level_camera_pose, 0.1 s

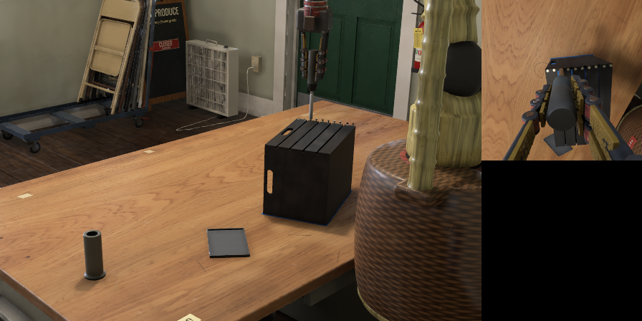R 210 434 1937, 1 100 0, 90 -1 -43, 30. Base. Camera 778, 0 34 94, 100 -1 0
R553608734501600500590499457030 B500500500

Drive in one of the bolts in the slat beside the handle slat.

R553610734501600500590499457015
